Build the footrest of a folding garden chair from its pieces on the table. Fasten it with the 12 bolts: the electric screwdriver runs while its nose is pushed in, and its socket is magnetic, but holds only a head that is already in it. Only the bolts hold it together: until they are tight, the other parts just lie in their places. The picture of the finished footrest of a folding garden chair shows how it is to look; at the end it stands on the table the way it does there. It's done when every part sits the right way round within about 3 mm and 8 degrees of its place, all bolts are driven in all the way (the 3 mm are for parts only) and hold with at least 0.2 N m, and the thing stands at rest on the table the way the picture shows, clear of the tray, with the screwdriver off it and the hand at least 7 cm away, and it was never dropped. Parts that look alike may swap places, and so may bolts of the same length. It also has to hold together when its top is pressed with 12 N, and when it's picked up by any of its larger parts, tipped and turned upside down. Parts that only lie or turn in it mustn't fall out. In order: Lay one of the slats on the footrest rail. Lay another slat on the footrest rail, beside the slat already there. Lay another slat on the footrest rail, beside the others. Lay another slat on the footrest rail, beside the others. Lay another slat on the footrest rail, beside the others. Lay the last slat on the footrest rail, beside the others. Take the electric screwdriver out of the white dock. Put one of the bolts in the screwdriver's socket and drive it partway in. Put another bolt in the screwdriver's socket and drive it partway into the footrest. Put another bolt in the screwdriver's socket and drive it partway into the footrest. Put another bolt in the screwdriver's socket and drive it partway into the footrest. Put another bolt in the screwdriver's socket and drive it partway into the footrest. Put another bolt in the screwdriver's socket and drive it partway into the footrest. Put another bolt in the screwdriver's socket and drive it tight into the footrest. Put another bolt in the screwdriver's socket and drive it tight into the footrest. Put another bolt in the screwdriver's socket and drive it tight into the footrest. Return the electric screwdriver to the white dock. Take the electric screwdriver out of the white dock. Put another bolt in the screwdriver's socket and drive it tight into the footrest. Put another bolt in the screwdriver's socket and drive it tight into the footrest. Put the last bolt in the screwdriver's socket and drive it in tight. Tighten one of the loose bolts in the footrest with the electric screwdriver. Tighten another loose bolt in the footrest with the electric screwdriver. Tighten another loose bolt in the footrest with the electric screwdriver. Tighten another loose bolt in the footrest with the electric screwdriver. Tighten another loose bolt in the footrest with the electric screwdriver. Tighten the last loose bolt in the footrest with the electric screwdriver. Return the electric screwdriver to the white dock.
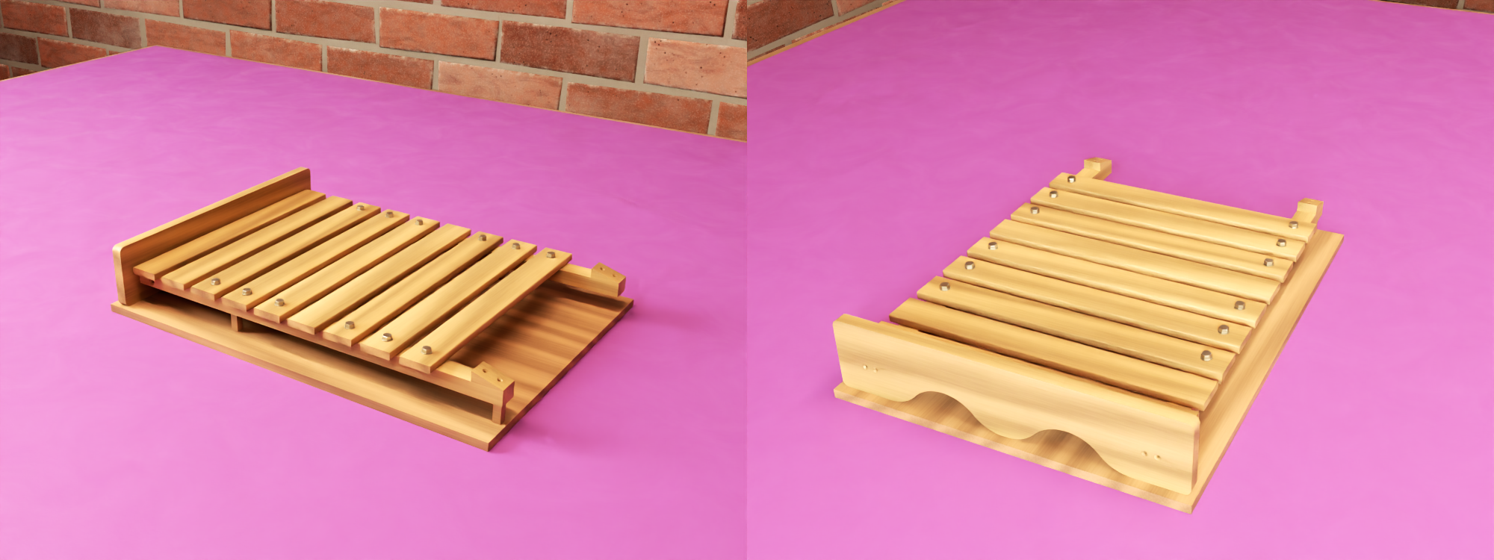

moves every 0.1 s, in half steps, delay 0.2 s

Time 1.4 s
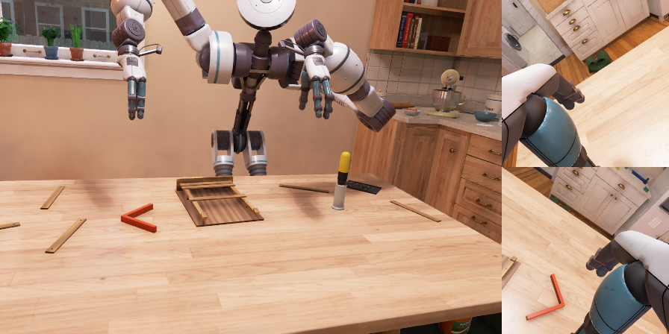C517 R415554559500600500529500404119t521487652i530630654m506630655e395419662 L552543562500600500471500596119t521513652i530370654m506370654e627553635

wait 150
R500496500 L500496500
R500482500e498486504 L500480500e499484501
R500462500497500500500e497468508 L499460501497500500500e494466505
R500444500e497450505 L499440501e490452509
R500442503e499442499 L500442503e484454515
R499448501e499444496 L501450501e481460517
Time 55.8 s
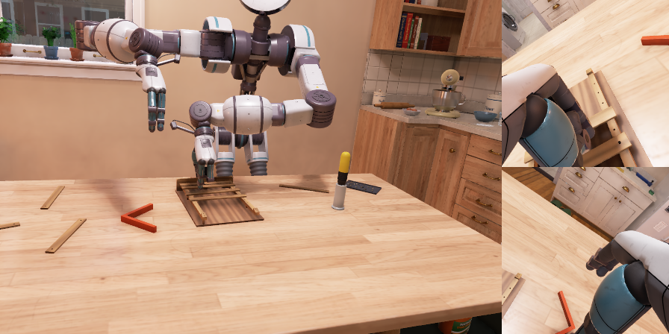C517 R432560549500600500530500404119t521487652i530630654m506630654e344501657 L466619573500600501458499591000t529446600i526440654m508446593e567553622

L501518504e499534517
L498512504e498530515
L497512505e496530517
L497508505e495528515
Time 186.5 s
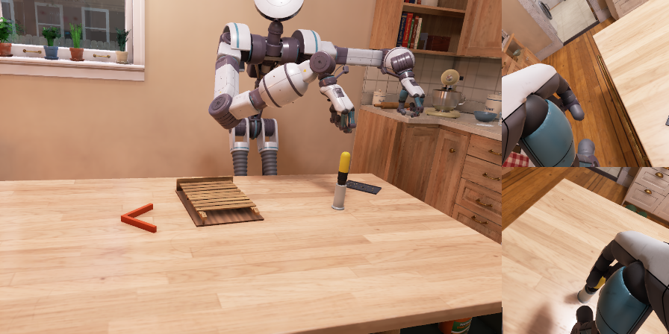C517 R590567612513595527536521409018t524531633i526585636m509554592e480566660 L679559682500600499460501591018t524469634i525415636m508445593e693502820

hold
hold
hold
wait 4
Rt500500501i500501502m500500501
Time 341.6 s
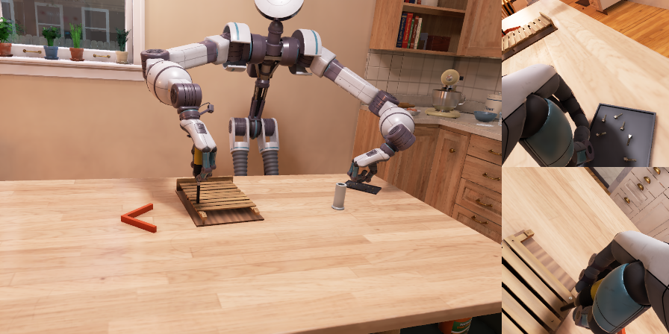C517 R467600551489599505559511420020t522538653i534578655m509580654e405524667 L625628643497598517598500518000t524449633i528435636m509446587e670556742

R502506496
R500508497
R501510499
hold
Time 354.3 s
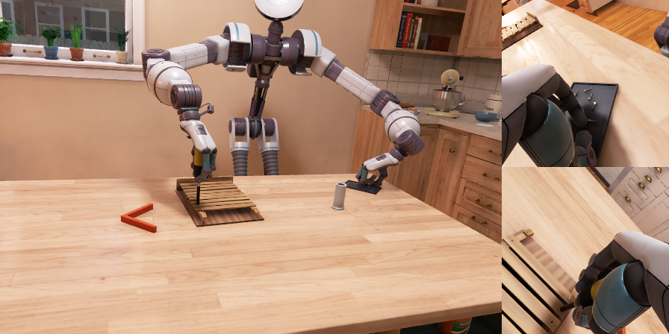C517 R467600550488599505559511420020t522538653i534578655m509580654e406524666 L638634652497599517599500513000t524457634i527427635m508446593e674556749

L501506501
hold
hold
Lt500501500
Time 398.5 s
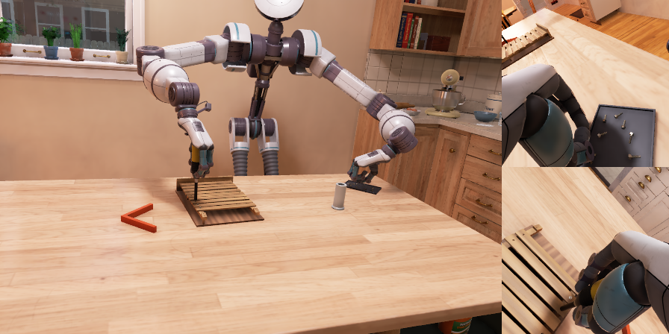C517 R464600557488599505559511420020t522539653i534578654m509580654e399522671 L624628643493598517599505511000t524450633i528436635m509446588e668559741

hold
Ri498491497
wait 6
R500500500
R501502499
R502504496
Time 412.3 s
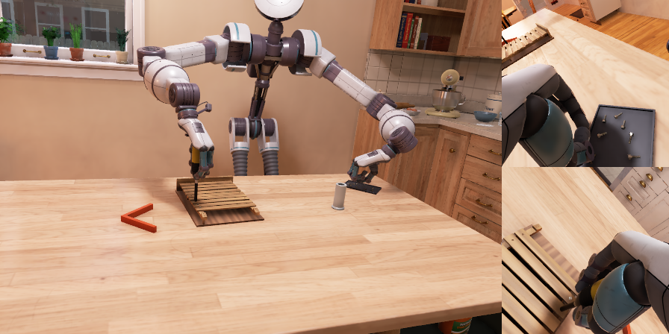C517 R465600557488599506559512420020t522538653i534578654m509580654e400522670 L624628643493598516599505511000t524450633i528436635m509446588e668559741

hold
hold
hold
hold
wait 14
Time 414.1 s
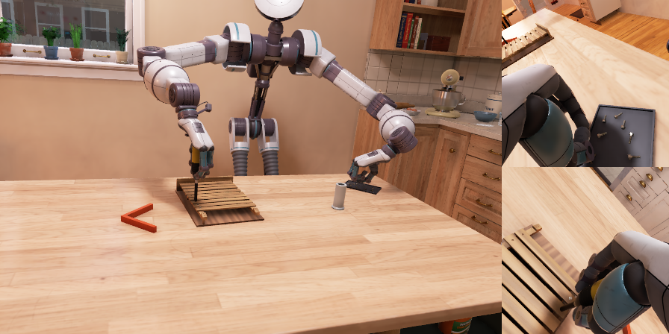C517 R465600557488599506559512420020t522538653i534578654m509580654e400522670 L624628643493598516599505511000t524450633i528436635m509446588e668559741

L500506506t501500499i500498500m500500501
L501510513t500503500i499494501m500500503
L499516520t500506500i499491500m500501504
L497516521i499493501m500500503
L496516520m500500502e508500515
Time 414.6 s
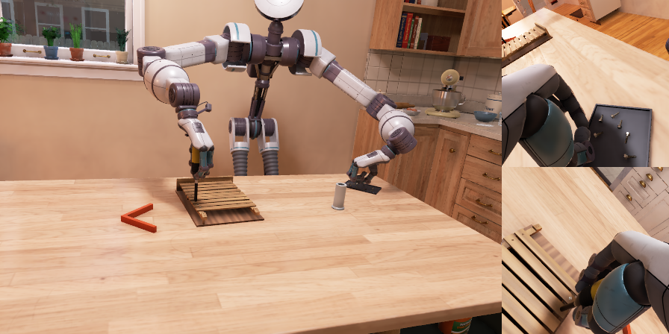C517 R465600557488599506559512420020t522538653i534578654m509580654e400522670 L625630645493598516599505512000t524453633i527431635m509446591e668560743

L498514515
L500508508i500499500
L500504506
hold
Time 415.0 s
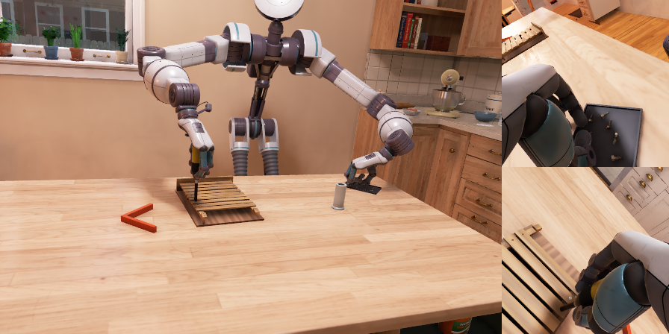C517 R465600557488599506559512420020t522538653i534578654m509580654e400522670 L624632648493598517599505511000t524456633i527427636m509446593e669560745

hold
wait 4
L500502500
L500506500
L500508500
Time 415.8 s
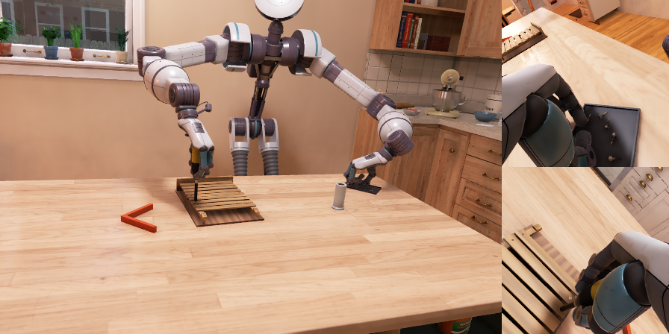C517 R465600557488599506559512420020t522538653i534578654m509580654e400522670 L624632649493598516599505511000t524457633i527427636m509446593e669560745

L500510500
L500510500
L500510500
L500508500
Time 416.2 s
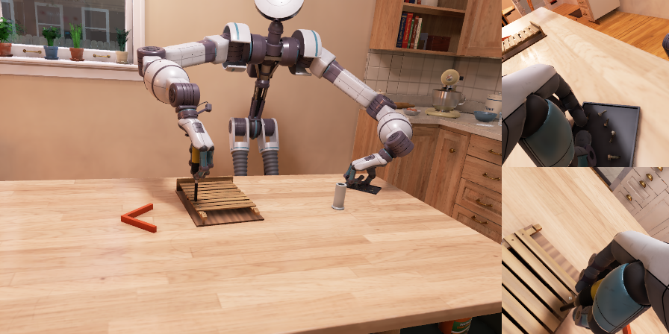C517 R465600557488599506559512420020t522538653i534578654m509580654e400522670 L624634649493598516599505511000t524457633i527427636m509446593e669561745

L500508500
hold
Rt501524492
Lt500501501
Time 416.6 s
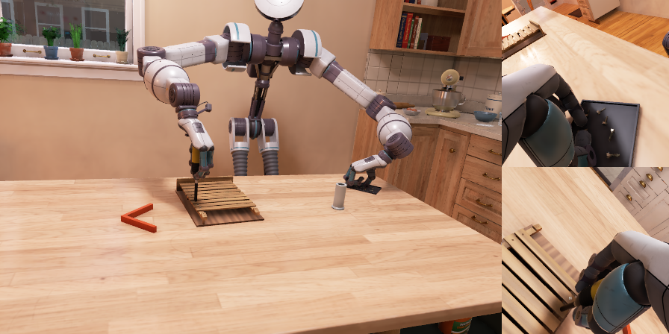C517 R465600557488599506559512420020t522538653i534578654m509580654e400522670 L624635648493598516599505511000t524456633i527427636m509446593e668562745

hold
Rt501523492
hold
Li500501500
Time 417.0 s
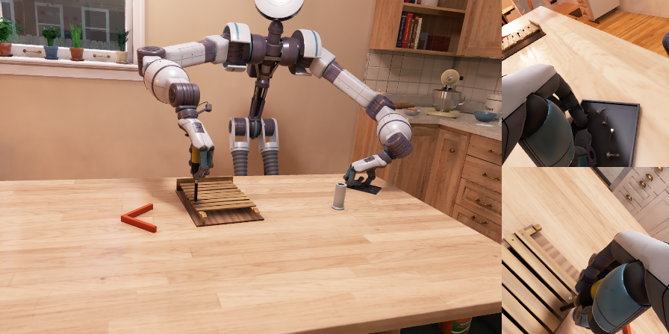C517 R465600557488599506559512420020t522539653i534578654m509580654e400522670 L624635648493598516599505511000t524456633i527427636m509446593e669562745

Lt500497501i500504500
Lt500496501i500505500
Li501505500
Lt500496500i501505500
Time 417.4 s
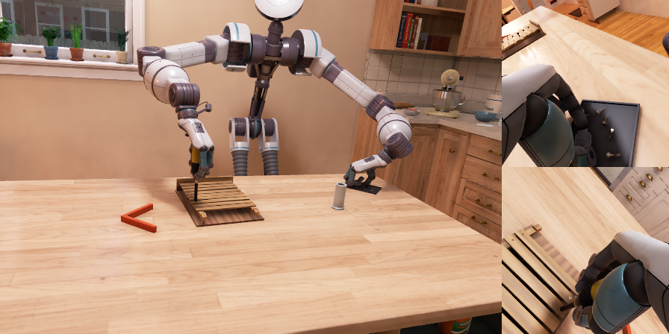C517 R465600557488599506559512420020t522538653i534578654m509580654e400522670 L624635648493598516599505511000t524454633i527430636m509446593e669562745

Lt500497500
Lt500497500
Lt500501500i500501499
Lt500499499i500503498m500500499
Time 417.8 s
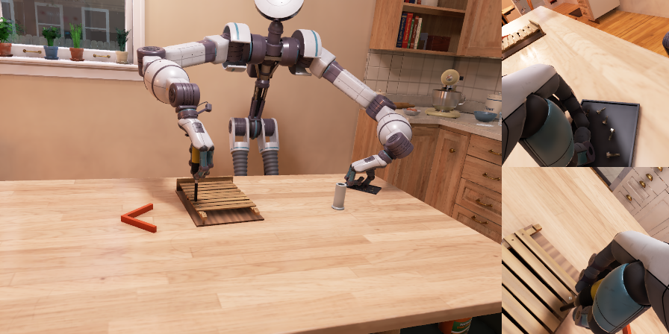C517 R465600557488599506559512420020t522538653i534578654m509580654e400522670 L624635648493598516599505511000t524451633i528434636m509446593e669562745

Lt501497498i501505497m500501496
hold
Lm500500496
Lt500497499m500500496
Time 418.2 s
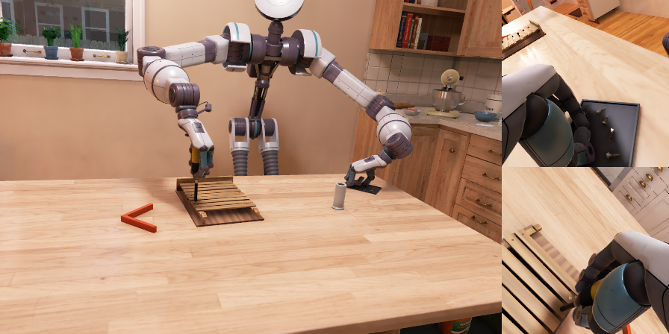C517 R465600557488599506559512420020t522538653i534578654m509580654e400522670 L624635648493598516599505511000t524451632i528435635m509447589e668562745

Lm500500496
Lm500500496
Lm500500496
Li500504498m500500496
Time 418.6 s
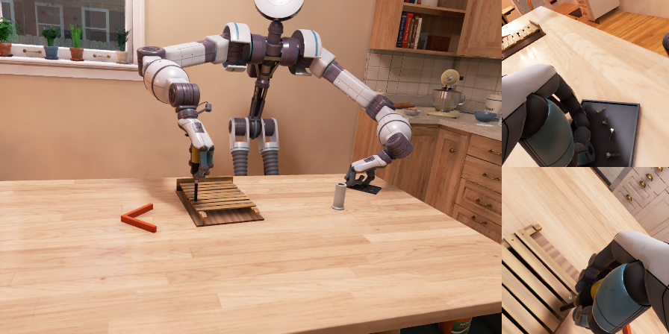C517 R465600557488599506559512420020t522538653i534578654m509580654e400522670 L624635648493598516599505511000t524451632i528435635m509446585e668562745

L500498500m500500496
L500492500m500499497
L500484500
L500482500m500498499
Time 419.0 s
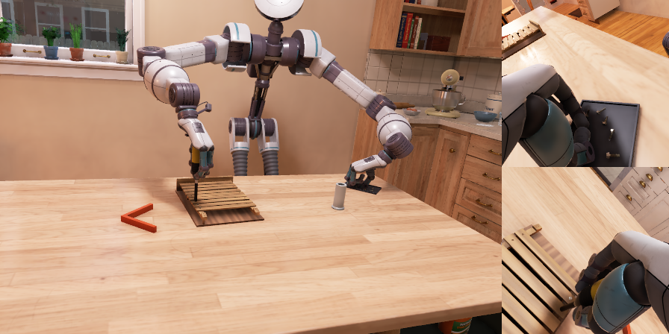C517 R465600557488599506559512420020t522538653i534578654m509580654e400522670 L624635649493598516599505511000t524451633i528435635m509446580e669562745

L500486500
Lm500499499
hold
hold
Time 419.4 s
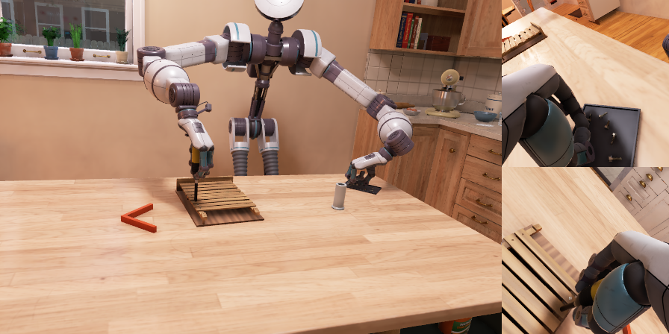C517 R465600557488599506559512420020t522538653i534578654m509580654e400522670 L624632649493598516599505511000t524451633i528435635m509444579e669561746

L500500500
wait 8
R505500503496500504500 L499490499
R511500509491500511500 L499478496501500499500
R518502514486500518500 L498468491503498489500
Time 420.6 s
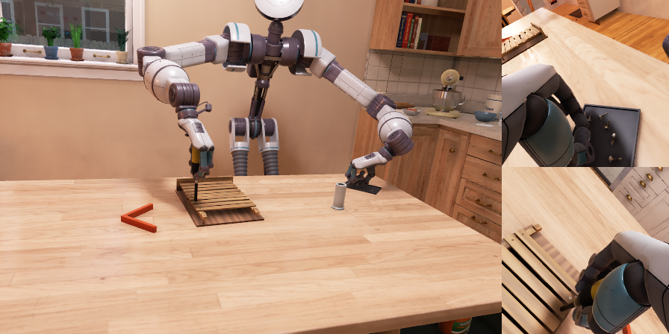C517 R465600557487599505559512420020t522538653i534578654m509580654e400522670 L624632649493598517599505511000t524451633i528435635m509444578e669561746

R522504515483500520500 L494468487507496475500
R524506518482500524500 L491470487508496466500t501496498
R523508520482500524500 L490474485506496462500e502464466
R520510517482500522500 L492478488506494462500
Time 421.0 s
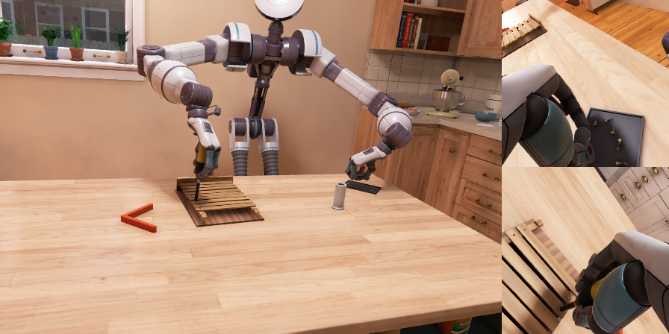C517 R468601559473596495557512418020t522539653i534578654m509580654e399521671 L623625647506598520599491513000t524451633i528435635m509444578e670556742

R519510515483500520500 L491478487504492462500
R515508511488500516500 L491480487501492462500
R508506506 L490480485498492462500
R503498503498500504500 L491482484495492461500
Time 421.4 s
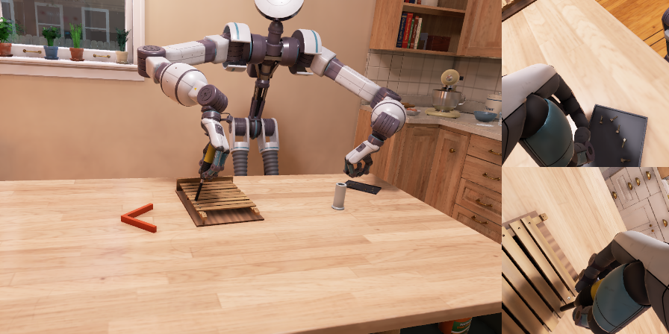C517 R472602562460591485555510417020t522538653i534578654m509580654e400522670 L623621644531592523592465518000t524451633i528435635m509444578e670550735

R503492503e499490499 L490482482494492463500
R504482504 L490482482491492463500
R507468505502500496500 L488484484489492464500
R514454504 L490484482485492465500
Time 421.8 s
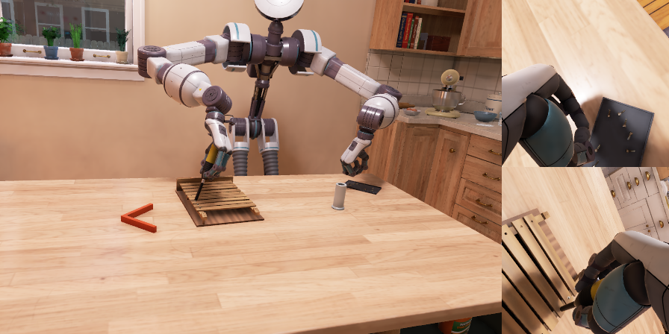C517 R472601563458590484555511417020t522539653i534578654m509580654e400521670 L622617641552582522579443525000t524451633i528435635m509444578e667547729

R524446500 L490484482484492466500e488482471
R544436501503504497500 L490484480481492466500
R566428505505508493500 L491484478479494468500
R583430515505512490500e536482471 L493486480476494470500
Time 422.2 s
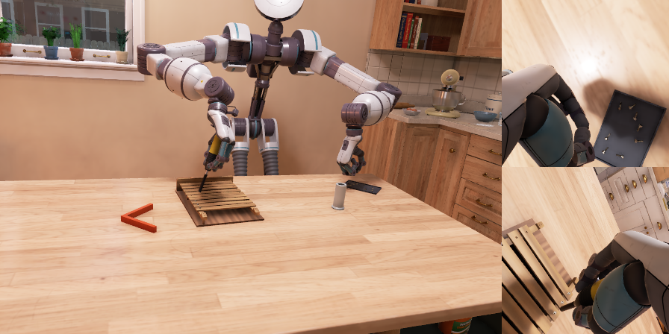C517 R477591563461591486554510417020t522539653i534578654m509580654e401518669 L621613637569570517561430537000t524451633i528435635m509444578e665544724

R591438521506514489500 L493486480475494472500
R595446523506514489500 L491486481473496473500
R598452523505514490500e552490465 L491486481472496474500
R599454524503512492500 L491486481470498476500
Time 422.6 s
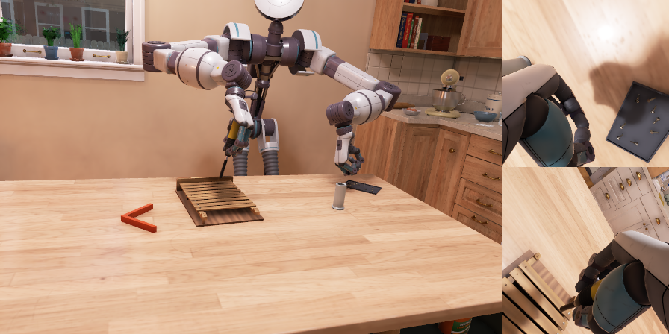C517 R495579566467594492548510413020t522539653i534578654m509580654e409516663 L620610632581557510545427552000t524451633i528435635m509444578e662543720

R599456527503512492500 L493488480467498478500
R599460527503512492500e558492469 L493486480466500480500
R596470530503512492500 L493488483464502481500
R597474531505510493500t500524492 L491488484464504484500
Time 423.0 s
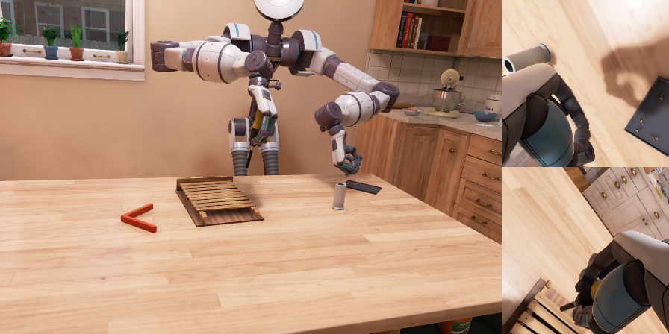C517 R515570571472596497540509409020t522539653i534578654m509580654e420514656 L619606627589545500533435568000t524451633i528435635m509444578e660545718

R597474534505510493500e567494473 L493490483463504485500e500504503
R600470534503510495500 L493488483464506487500
R601470536503510495500 L494488484462508488500
R603474537503510495500e579494475 L494490487462508491500
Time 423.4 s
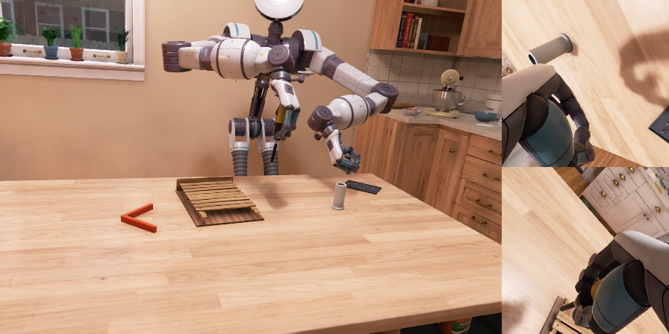C517 R535565578477597502534510406020t522539653i534578654m509580654e433513650 L617603623593535488529451582000t524451633i528435635m509444578e660545719

R603476534503510495500 L494490487462510494500
R603476534502510496500 L494490487463512495500
R601480536502512496500e585494484 L495492488463512495500
R600480537502512493500 L495492488463514495500
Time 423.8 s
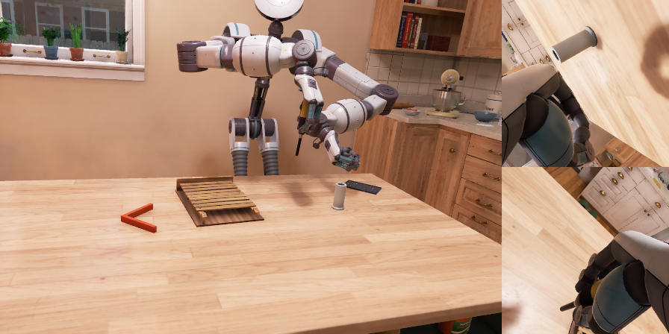C517 R556561584481598506527511404020t522539653i534578654m509580654e449513645 L615601619593526475532472591000t524451633i528435635m509444578e661548722

R600480537502510493500e586490491 L495492491463516498500e511506522
R600482540502510496500 L495492491465518499500
R599482543502512496500 L494490490466518501500
R599490545502512496500e591500500 L495494491464518502500
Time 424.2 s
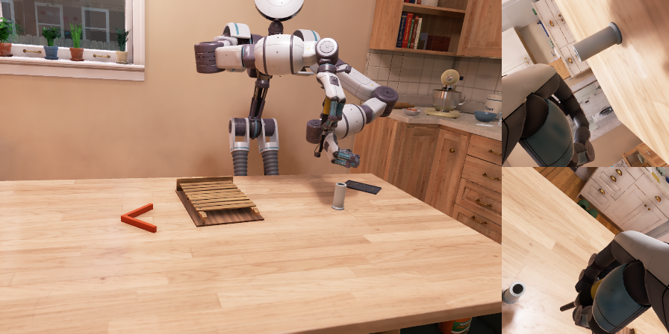C517 R576557592485599508520511403020t522539653i534578654m509580654e467511642 L614598616590517460541495591000t524451633i528435635m509444578e663550726

R598494547500512494500 L495492491467520502500
R596498548500514494500e590498508 L489488491474516501500
R596502548502516493500 L485480489486510499500
R588508550502514496500 L488484492494504500500
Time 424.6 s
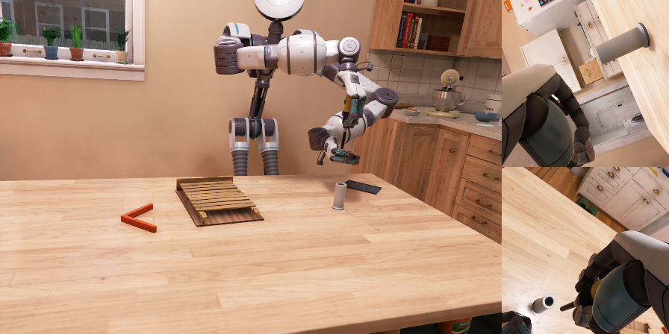C517 R596556601489599511511512401020t522539653i534578654m509580654e485512643 L612596614584509447551516584000t524451632i528435635m509444578e665552730

R578518551500510497500e574512514
R556520542499506499500 L500500500
R535516530 L500498500
R513508515
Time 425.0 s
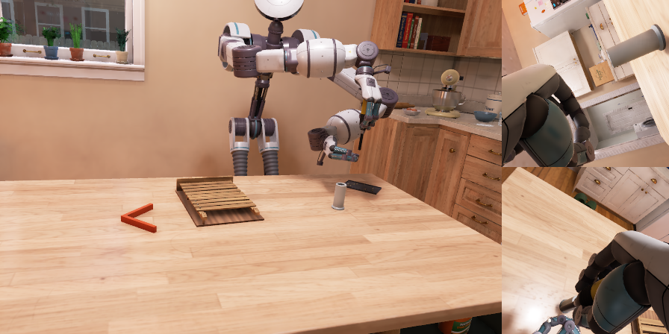C517 R613560610492599512504513401020t522539653i534578654m509580654e501514645 L611594613583508445553518583000t524451632i528435635m509444578e664552729

hold
R497498500
R500498500501500499500
hold
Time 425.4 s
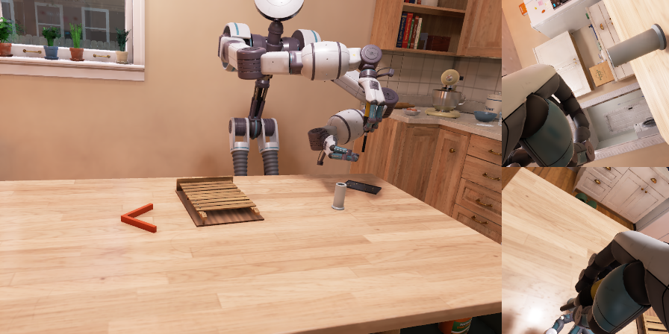C517 R614561612493599512504512401020t522539653i534578654m509580654e502515646 L610594613583507445553518583000t524451632i528435635m509444578e665552729

R500498500
hold
hold
hold
hold
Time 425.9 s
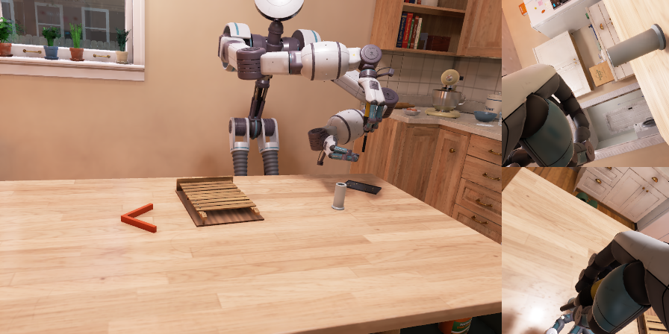C517 R614561612493599513504513401020t522539653i534578654m509580654e502515646 L610594613583507445553517583000t524451632i528435635m509444578e665552729

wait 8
R497500503500504500500
R487504506500512500500
R483508507499520499500
R483508507500526500500e500504500
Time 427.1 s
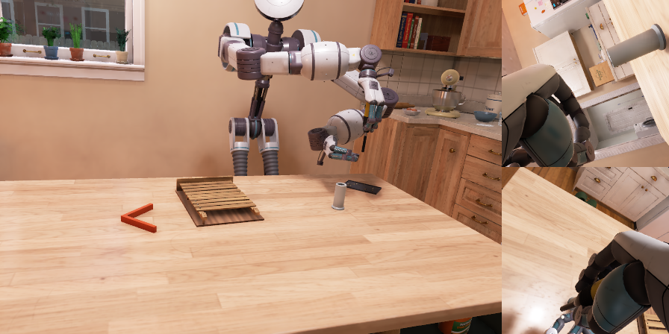C517 R613561613494599513500513401020t522539653i534578654m509580654e502515646 L610594613583507445553518583000t524451632i528435635m509444578e665552729

R488508508500528500500e510494502
R494508505499528501500e514480501
R497506503499528501500e517472501
R499508501501524501500e517476501 Le500496497
